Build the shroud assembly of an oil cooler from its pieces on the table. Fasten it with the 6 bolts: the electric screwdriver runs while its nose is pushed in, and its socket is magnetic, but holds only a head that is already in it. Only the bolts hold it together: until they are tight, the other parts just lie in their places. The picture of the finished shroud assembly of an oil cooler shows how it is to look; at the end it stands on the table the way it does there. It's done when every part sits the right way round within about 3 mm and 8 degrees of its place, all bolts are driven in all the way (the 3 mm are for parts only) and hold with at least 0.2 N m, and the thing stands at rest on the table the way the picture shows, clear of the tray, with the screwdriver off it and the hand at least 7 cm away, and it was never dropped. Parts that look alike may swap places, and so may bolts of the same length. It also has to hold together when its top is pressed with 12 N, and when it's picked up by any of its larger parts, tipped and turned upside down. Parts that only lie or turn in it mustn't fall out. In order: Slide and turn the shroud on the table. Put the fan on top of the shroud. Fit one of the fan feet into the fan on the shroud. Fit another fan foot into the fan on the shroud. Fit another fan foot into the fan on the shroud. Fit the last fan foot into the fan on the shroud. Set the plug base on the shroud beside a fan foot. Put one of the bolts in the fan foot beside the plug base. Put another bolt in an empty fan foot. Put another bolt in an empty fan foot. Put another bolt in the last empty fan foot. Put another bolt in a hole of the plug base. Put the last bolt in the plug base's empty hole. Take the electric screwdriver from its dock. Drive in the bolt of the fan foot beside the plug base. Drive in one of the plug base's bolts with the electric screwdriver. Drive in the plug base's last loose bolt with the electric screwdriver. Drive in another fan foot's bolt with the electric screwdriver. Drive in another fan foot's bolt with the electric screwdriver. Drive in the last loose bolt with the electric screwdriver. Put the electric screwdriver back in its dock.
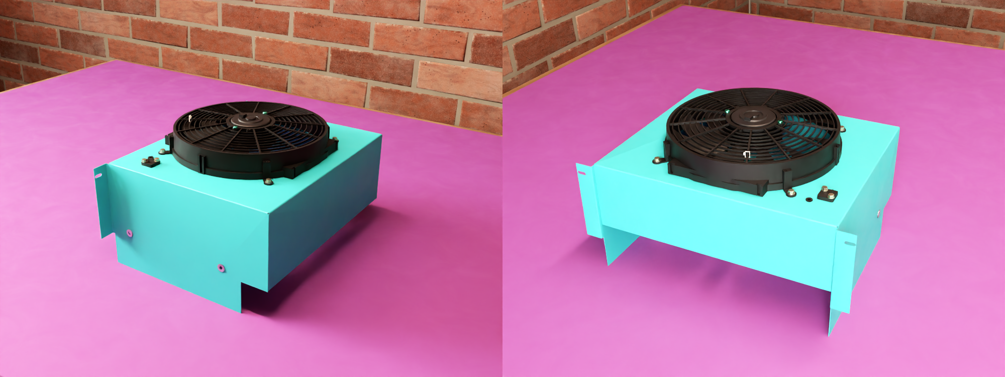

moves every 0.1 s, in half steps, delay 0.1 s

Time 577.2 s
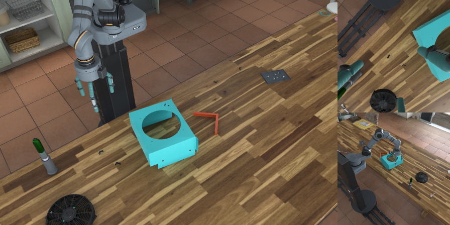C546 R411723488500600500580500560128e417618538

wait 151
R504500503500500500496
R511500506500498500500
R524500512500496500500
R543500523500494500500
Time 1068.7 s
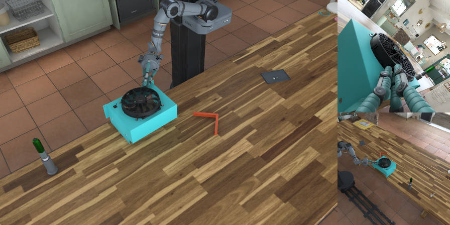C546 R455762552486511402499401489008e489702641

R496498501
R496500499
hold
R498502498
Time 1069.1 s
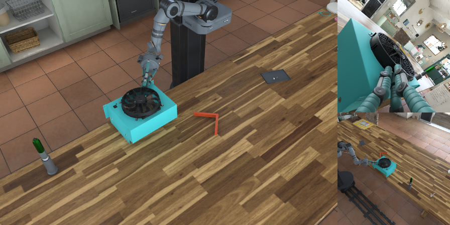C546 R454762552486511402499401489008e489702641

hold
R498502498
R501502496
R503502496
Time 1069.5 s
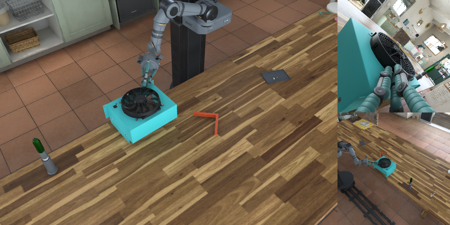C546 R454762552486511402499401489008e488703641

R504502499
hold
R500502500
hold
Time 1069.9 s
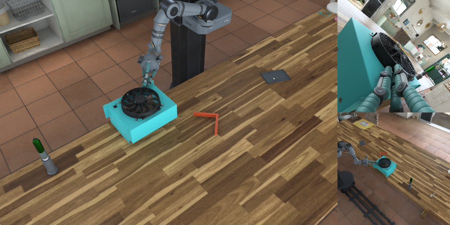C546 R455763552486511402499401489008e489703641

R500502500
R500502500
hold
hold
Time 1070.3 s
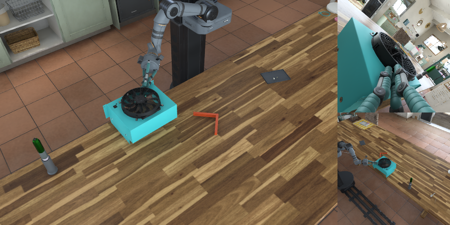C546 R455763552486511402499401489008e489703641

hold
hold
hold
hold
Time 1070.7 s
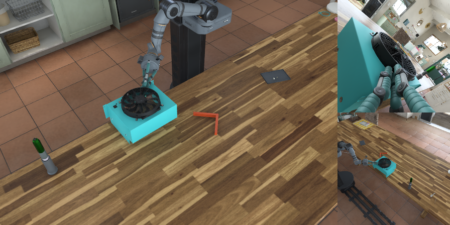C546 R455763552486511402499401489008e489703641

hold
hold
hold
hold
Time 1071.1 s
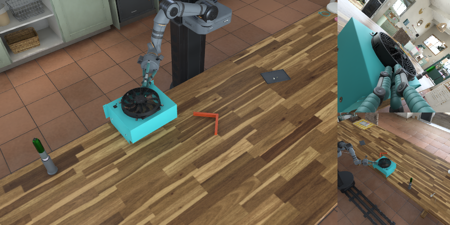C546 R455763552486511402499401489008e489703641

hold
hold
hold
hold
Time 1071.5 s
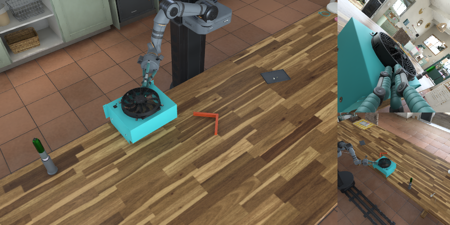C546 R455763552486511402499401489008e489703641

hold
hold
hold
hold
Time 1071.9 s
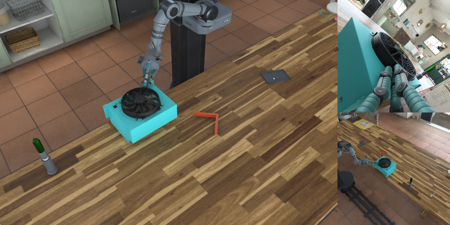C546 R455763552486511402499401489008e489703641

hold
hold
hold
hold
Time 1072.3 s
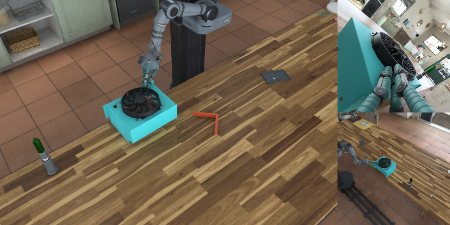C546 R455763552486511402499401489008e489703641

hold
hold
hold
hold
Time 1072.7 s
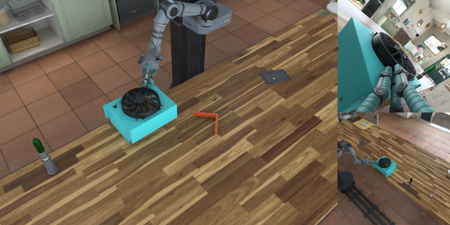C546 R455763552486511402499401489008e489703641

hold
hold
hold
hold
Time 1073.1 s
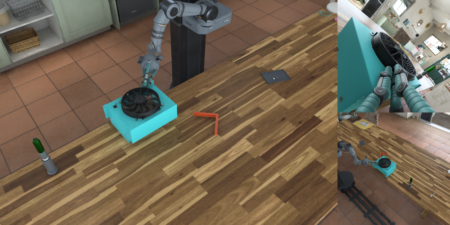C546 R455763552486511402499401489008e489703641

hold
hold
hold
hold
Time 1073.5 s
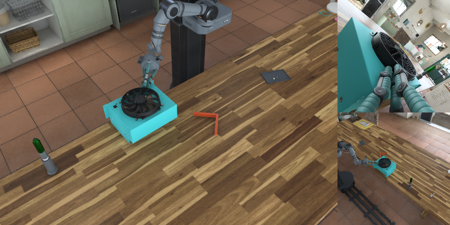C546 R455763552486511402499401489008e489703641

hold
hold
hold
hold
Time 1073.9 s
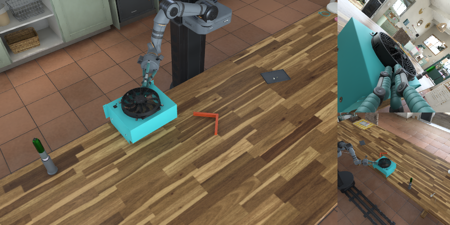C546 R455763552486511402499401489008e489703641

hold
hold
R500500500500500500507
hold
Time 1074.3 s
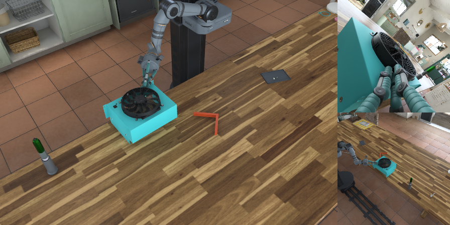C546 R455763552486511402499401489008e489703641

hold
hold
R500500500
R500496502
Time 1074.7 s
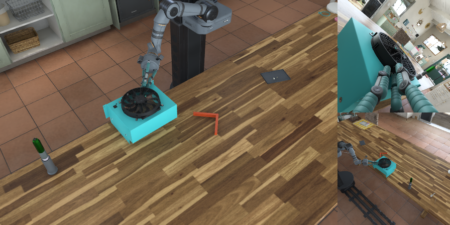C546 R455763552486511402499401489015e489703641

R499490504
R503480507
R511472510504500501500
R530468515514498500500
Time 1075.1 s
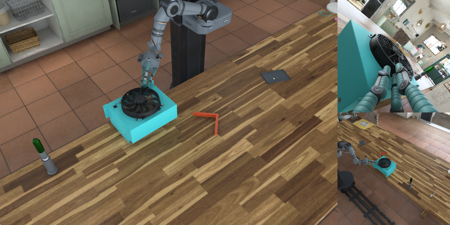C546 R455760553486512402499401489015e489701642

R552466518527496498500
R571464522537496498500
R585466524545496499500
R596474523547496499500
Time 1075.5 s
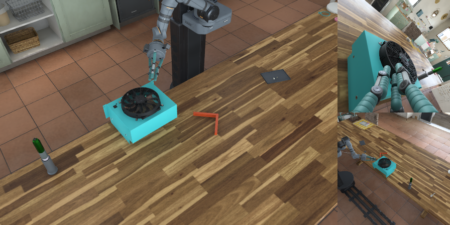C546 R467752558488533406499405467015e501684646

R597484526547496497500
R597494526545496497500
R591500527541496498500
R577504524535496497500
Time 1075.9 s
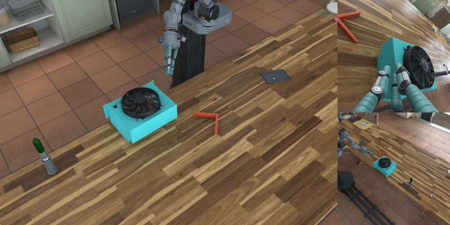C546 R488749563491562422499422438015e523666654

R562502520529496498500
R552502516525496498500
R554504515525494498500
R562506516529494497500
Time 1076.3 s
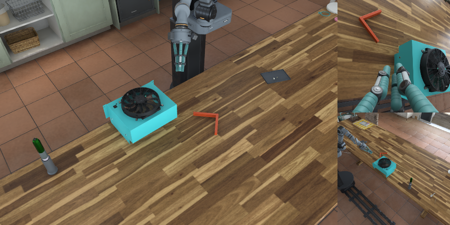C546 R502749568493576436500436423015e531662658

R568508519533496497500
R573508524535496497500
R587506528541494496500
R596504532543494497500
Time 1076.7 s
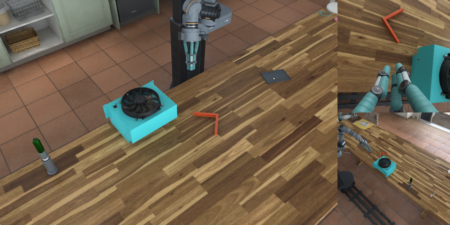C546 R517750572498590456503456410015e540662656

R600502530543494497500
R602500531535494497500
R601502528
R603502527506500499500
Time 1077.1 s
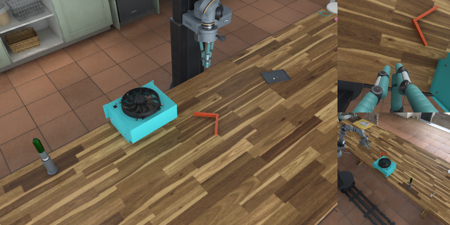C546 R539750578500598481506481402015e548665649

R603498527502500498500
R601498526
R597500526
R599500526
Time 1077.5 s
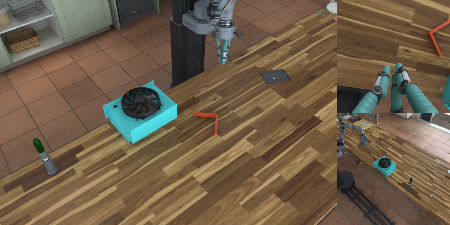C546 R561750584500598482506482402015e559663654

R599500526
R599500524
R598500522
R598500522
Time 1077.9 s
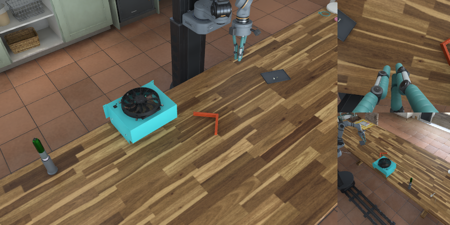C546 R583750590500598482506482402015e570663659

R596498523
R595500525
R595508525
R594522521
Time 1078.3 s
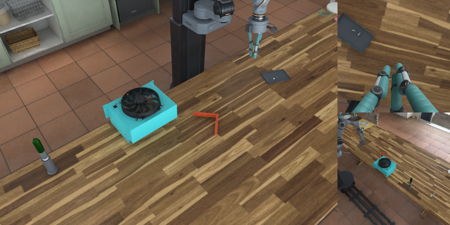C546 R604750595501598482506482402015e581664661

R586544520
R574562520
R562578516
R555586513
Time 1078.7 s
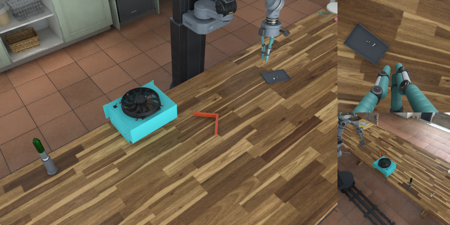C546 R622761599500598483506483402015e592667661

R551588512
R547582512
R541572511
R531560507
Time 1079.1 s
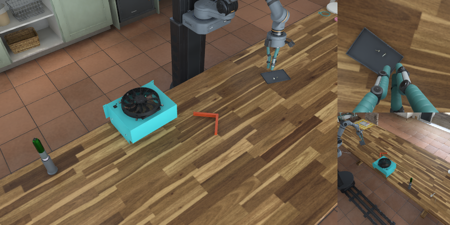C546 R633780602500598483506483402015e603675656

R522540503
R512520502
R504506501
hold
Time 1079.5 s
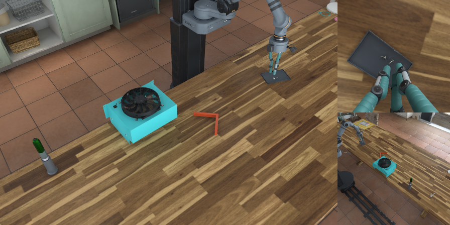C546 R637787603501598482506482402015e608680654

hold
hold
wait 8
R503506492
R509514483
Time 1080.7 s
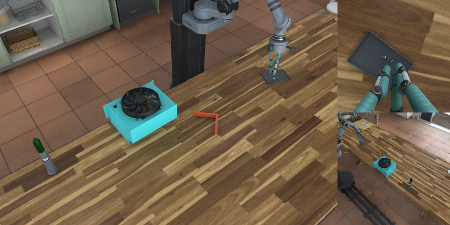C546 R637787603501598482506482402015e608679654

R512526476
R511534471
R507532479498502500500
R506520491
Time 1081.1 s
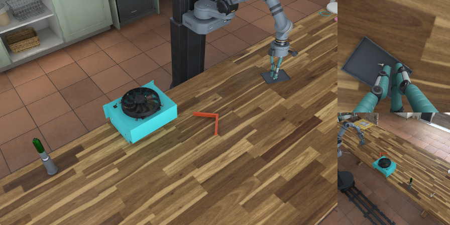C546 R639793598501598483506483402015e610685650

R502508500
hold
hold
R500502500
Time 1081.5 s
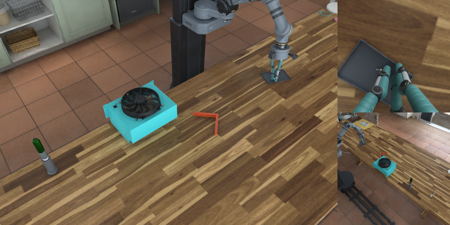C546 R640795597501598482505482402015e611687649

hold
R500500500
hold
hold
hold
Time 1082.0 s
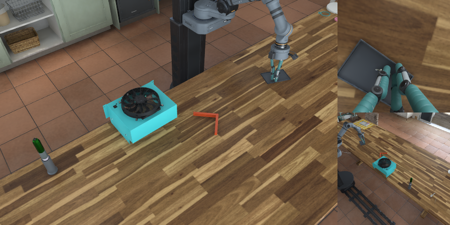C546 R640796597501598482505482402015e611687649

R500502500
hold
R500502500
R500502500
R500504500
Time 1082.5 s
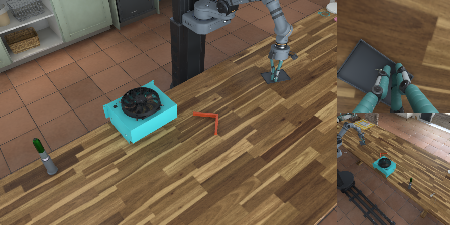C546 R640796597501598482505482402015e611687649

R500504500
R502504500
R500500500
hold
hold
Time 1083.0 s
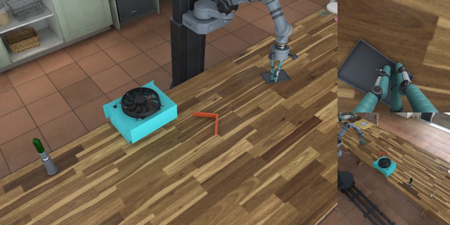C546 R640796598501598482505482402015e612687648

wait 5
R500500502
R501500506
R501500506
R499500504
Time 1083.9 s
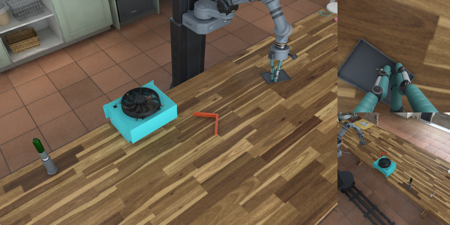C546 R640796598501598482505482402015e612687649

R499500504
R500500502
hold
hold
hold
